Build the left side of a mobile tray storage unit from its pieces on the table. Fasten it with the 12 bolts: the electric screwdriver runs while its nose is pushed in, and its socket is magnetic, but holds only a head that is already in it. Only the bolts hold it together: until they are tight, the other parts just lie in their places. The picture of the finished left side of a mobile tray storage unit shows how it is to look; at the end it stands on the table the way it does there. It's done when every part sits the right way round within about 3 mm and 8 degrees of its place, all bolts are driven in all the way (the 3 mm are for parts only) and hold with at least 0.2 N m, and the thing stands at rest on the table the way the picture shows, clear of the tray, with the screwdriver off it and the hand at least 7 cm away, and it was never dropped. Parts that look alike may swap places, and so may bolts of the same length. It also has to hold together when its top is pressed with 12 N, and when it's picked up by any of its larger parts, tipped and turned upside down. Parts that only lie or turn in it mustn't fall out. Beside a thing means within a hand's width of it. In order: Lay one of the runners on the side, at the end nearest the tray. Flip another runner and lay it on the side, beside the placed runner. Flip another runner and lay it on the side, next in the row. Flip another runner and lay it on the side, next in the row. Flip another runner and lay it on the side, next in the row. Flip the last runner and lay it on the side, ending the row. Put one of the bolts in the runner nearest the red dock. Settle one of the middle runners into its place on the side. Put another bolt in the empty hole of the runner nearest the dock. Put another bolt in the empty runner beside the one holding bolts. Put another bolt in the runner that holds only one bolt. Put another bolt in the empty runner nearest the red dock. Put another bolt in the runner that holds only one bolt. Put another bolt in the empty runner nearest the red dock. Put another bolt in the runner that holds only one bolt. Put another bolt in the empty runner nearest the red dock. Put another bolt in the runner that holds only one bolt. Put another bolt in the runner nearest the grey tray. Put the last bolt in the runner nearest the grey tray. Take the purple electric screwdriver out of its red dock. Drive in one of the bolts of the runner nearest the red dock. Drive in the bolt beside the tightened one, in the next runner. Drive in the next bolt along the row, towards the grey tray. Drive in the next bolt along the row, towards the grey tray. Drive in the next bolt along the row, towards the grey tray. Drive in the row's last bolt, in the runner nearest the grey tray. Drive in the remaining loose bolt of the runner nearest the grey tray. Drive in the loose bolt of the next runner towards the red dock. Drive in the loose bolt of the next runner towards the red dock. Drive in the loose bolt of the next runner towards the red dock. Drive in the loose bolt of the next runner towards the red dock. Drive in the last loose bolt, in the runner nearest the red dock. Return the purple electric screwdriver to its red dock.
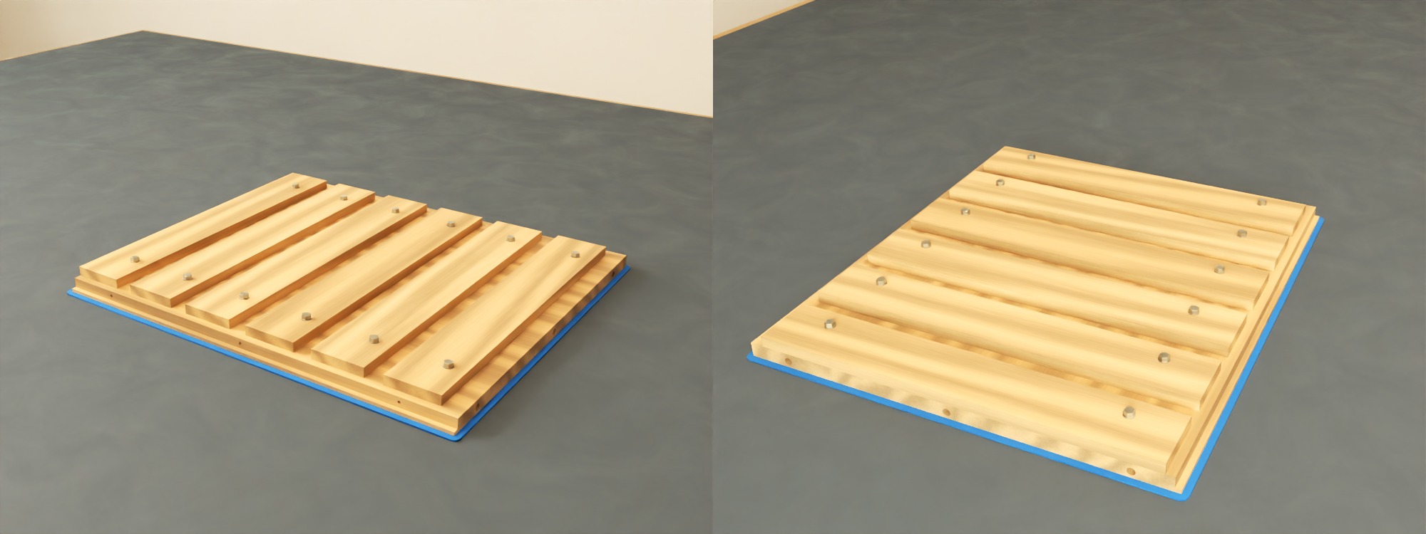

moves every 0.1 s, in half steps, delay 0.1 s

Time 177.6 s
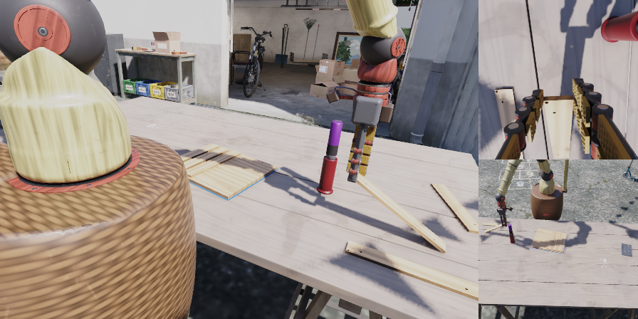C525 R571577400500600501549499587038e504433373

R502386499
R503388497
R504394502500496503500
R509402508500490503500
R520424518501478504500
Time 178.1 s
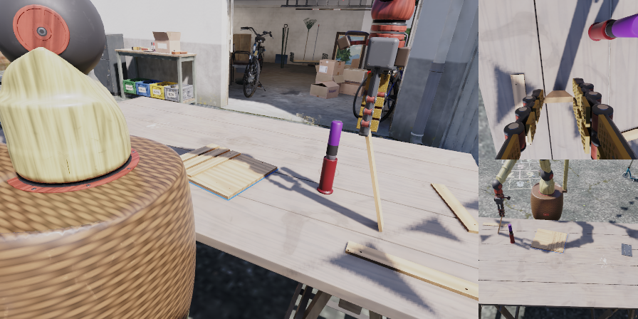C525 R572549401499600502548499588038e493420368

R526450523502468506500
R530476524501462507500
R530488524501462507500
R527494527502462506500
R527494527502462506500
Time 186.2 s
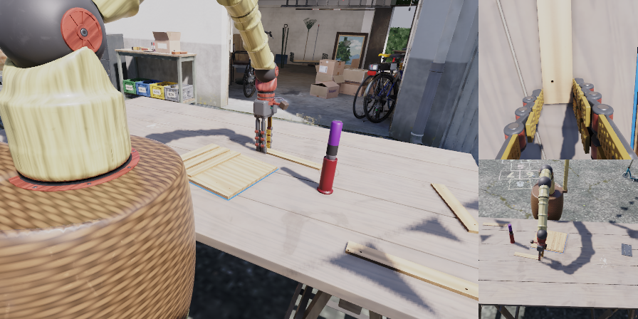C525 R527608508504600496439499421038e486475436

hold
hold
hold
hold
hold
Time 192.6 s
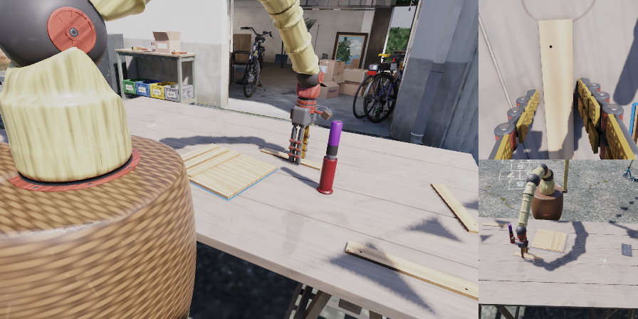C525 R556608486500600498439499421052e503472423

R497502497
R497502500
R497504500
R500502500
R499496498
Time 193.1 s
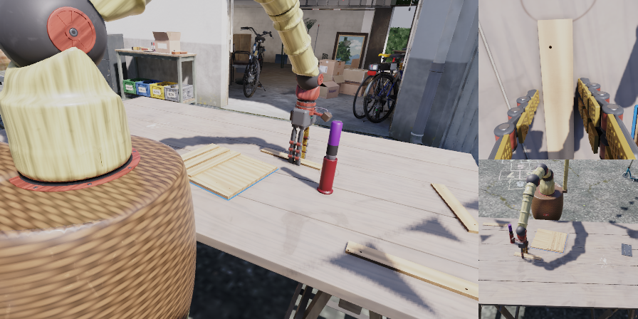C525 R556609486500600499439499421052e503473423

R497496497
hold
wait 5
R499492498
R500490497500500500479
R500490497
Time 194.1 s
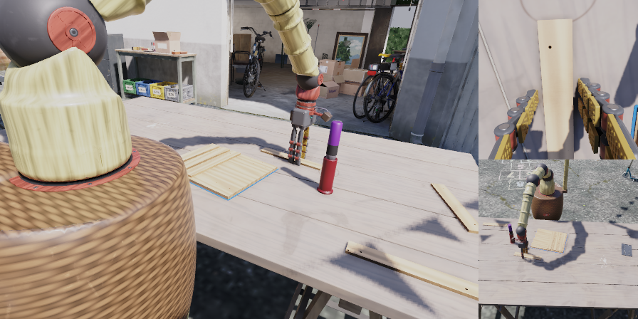C525 R556609485500600498439499421052e503473423

hold
hold
hold
hold
hold
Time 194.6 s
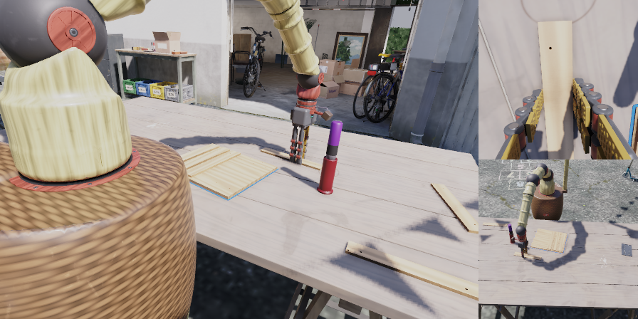C525 R557608485500600498439499421038e503472423

hold
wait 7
R497484500
R497466500
R492448499502496499500
R482440494500488500500
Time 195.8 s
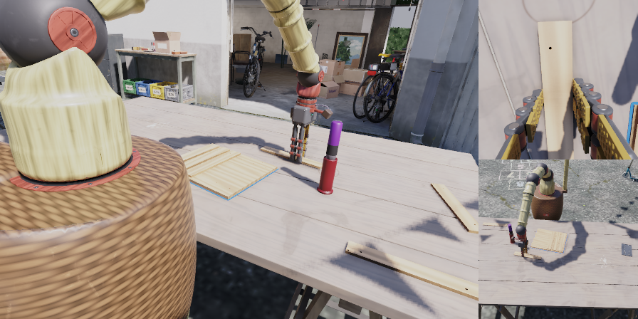C525 R557605486500600499439499421037e503470422

R461446488500472500500
R434466479498452501500
R416486473498440501500
R412492471498436501500
R412496471498434501500
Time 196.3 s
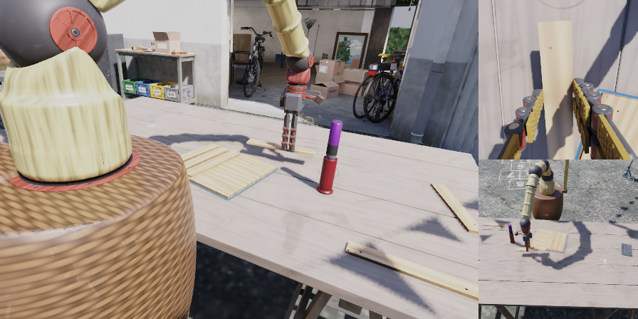C525 R544595482501600499467500406037e495456419

R413498473498434501500
R412496474500434503500
R412494474500434503500
R411496470498434501500
R411498470500434500500
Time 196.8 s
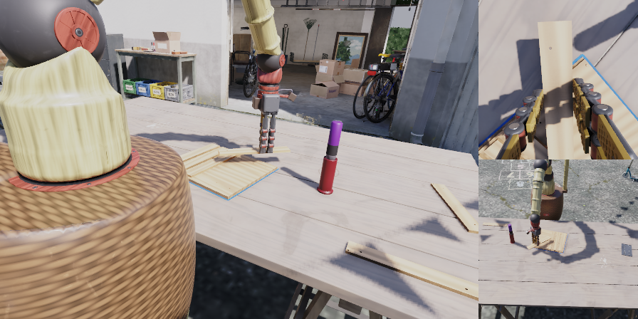C525 R521595475502600500528499404037e483446417

R412502471500438503500
R418504472500442503500
R435514478498452501500
R456524487500466500500
R475530492500482503500
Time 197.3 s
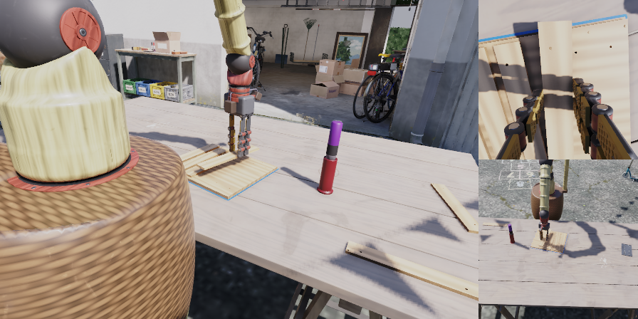C525 R499597469502600500574499432037e472441416

R492528496
R500520497
hold
hold
hold
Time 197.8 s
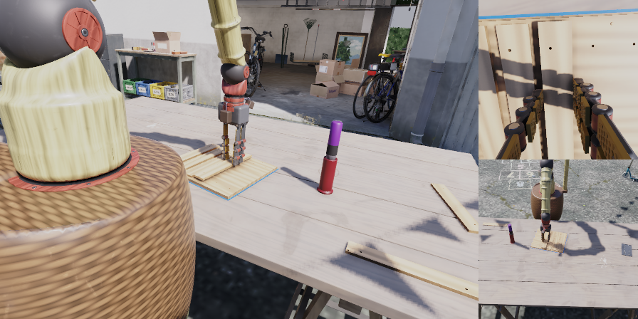C525 R496604468501600500579499438037e472445419

hold
hold
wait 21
R502498496
R502500496500498500500
R502502496
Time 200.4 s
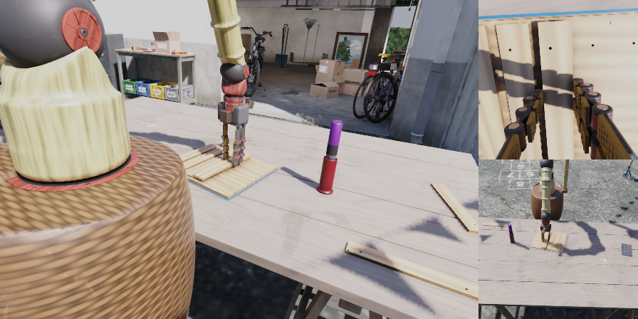C525 R496603468501600500579499438037e472445418

R502502496
R501502494
R501502494
hold
R500500497
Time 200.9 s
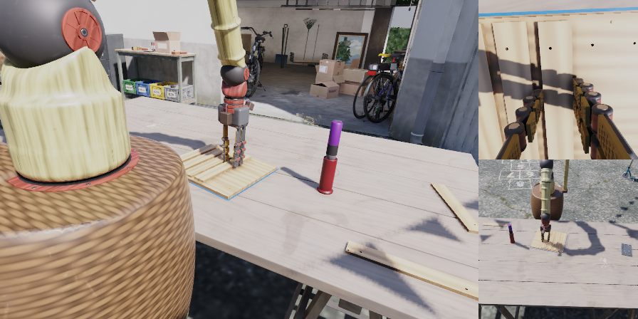C525 R496605468501600500579499439037e473446419

R502502496
R500504497500500500500
R500496497
hold
hold
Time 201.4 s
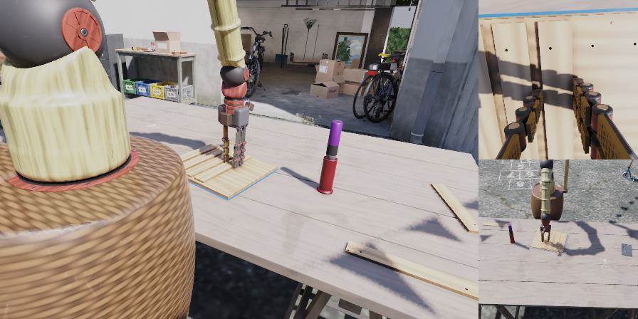C525 R497605468501600500579499439037e473446419

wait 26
R500498497
R500500497
R500504497
R500506497
hold
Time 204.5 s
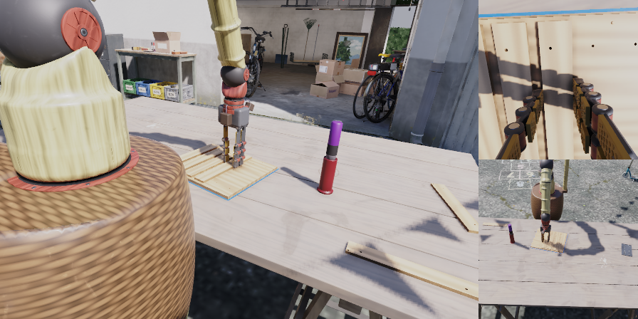C525 R497605468501600500579499439038e473446419

R500496497
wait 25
R500498497500500500515
R500498497500500500504
hold
R500496497
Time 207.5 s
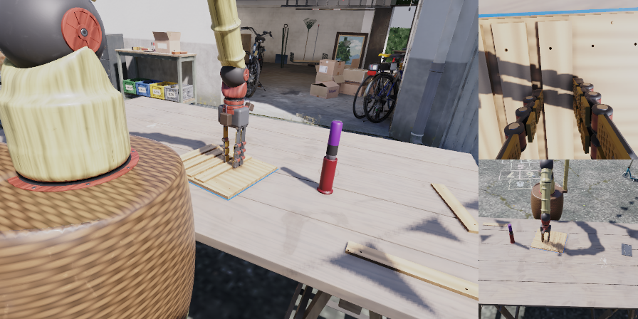C525 R497605468501600500579499439037e473446419

R502494496
R503490497
R503484497
R500476497
R500470497
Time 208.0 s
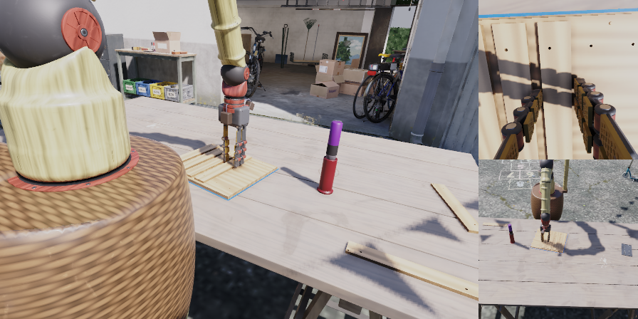C525 R497604468501600500579499439042e473445418

R500470497
R500476497
R500484497
hold
hold
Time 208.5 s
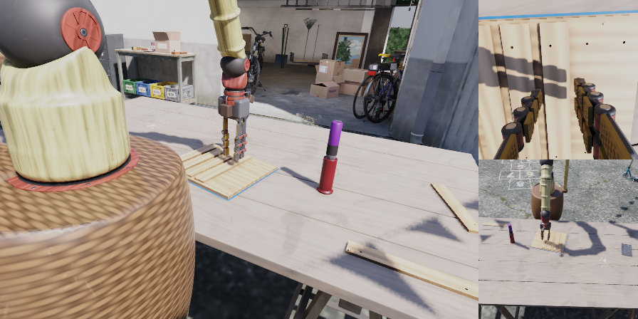C525 R497599467501600500579499439041e471441416

hold
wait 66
R507496486500502500500
R517494470500506500500
R532492448500514500500
R547494428500520500500
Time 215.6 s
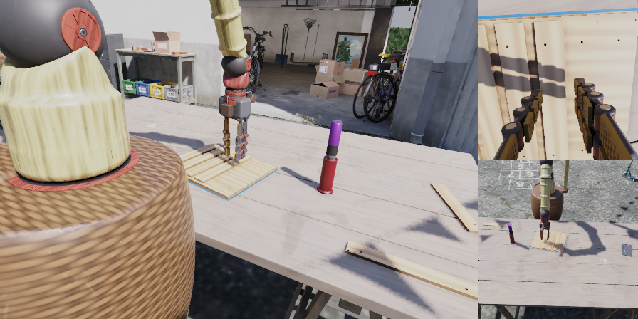C525 R498598465501600500578499437041e472440414

R554494414500522500500
R555494409500524500500
R555494409500526500500
R555494409499524498500
R557492409499524498500
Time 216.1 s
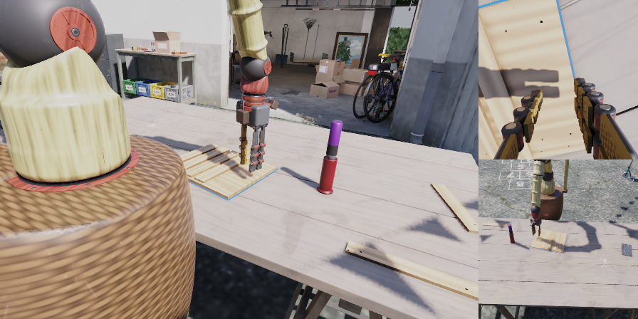C525 R512597443501600500563500423041e481436403

R556492405499524498500
R558494403499524498500
R560498402497524500500
R565496408497526500500
R570492415499526498521
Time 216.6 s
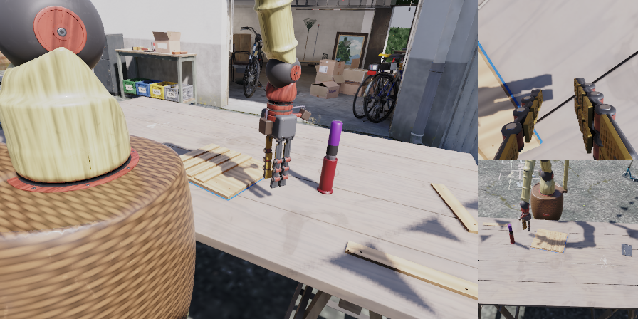C525 R527596419501600500545500411041e491433389

R572490421499524498500
R573492425499524498500
R577492430497524500500
R580490430496526498500
R581488429497526497500
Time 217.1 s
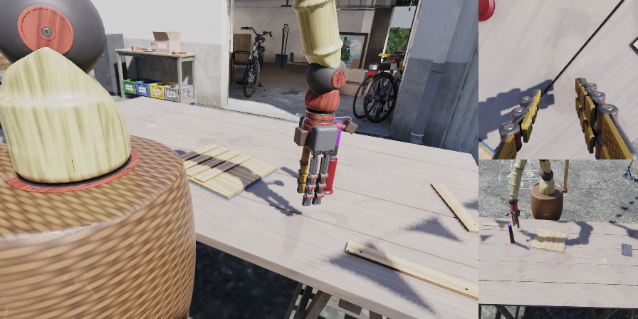C525 R544595399500600501525501403045e501434375

R581488429499524498500
R581490431499524498500
R582492433499524498500
R582494433499524498500
R585492433499524498500
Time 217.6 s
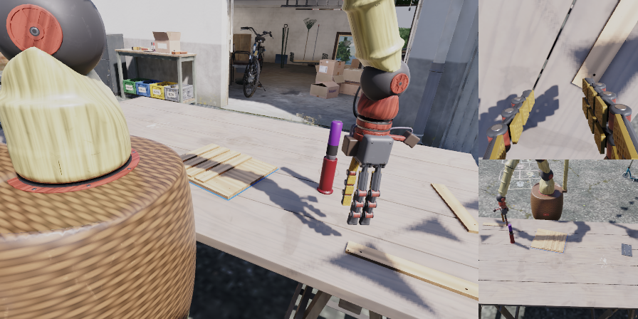C525 R568593379500600500501500400063e511438364

R583492434497526497500
R583492434497526497500
R582492436499524498500
R582492436499524498500
R582492436499524498500
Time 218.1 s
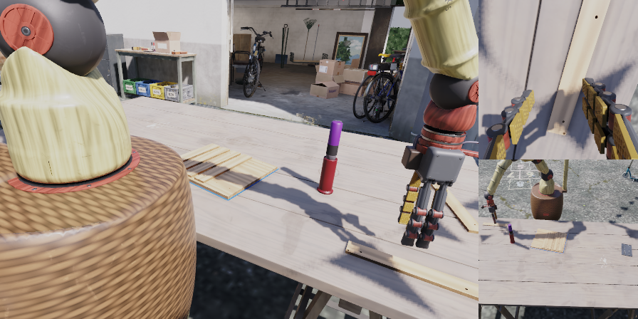C525 R591592362500600500478500403063e521445354

R585490436499524498500
R581490439499524498500
R574494442499522498500
R559496452499518498500
R543498465500512497500
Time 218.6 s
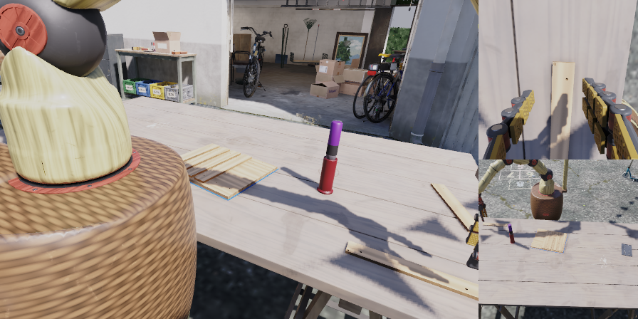C525 R611591346499600499459499409063e531456345

R523496481500506497500
R506496492
hold
R497496500499500498500
hold
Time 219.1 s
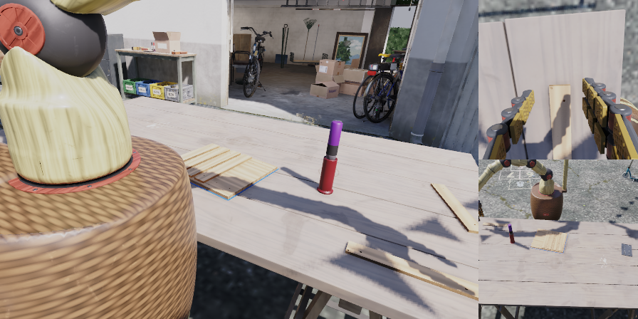C525 R619591340500600499452499412063e534460343

hold
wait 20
R497498500500500500490
R496510498
R494524499
R490542500
